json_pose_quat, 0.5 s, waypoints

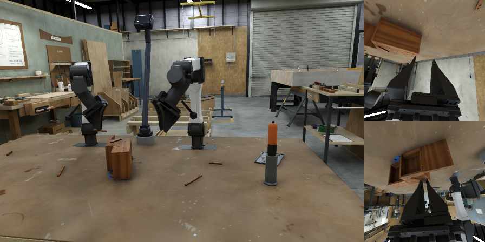R 333 -96 168, -6 56 -82, -99 -13 -3, 10. L 404 215 185, 38 -52 -77, 81 59 0, 40. Camera 1331 450 419, -96 -17 -21, -17 99 -3
{"right": {"position": [0.333, -0.096, 0.168], "rotation": [0.204, -0.722, 0.625, 0.215], "gripper": 0.010}, "left": {"position": [0.404, 0.215, 0.185], "rotation": [0.303, 0.426, 0.838, -0.156], "gripper": 0.040}}

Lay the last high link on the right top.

{"right": {"position": [0.416, -0.024, 0.184], "rotation": [0.275, -0.596, 0.729, 0.193], "gripper": 0.000}, "left": {"rotation": [0.302, 0.426, 0.838, -0.156]}}
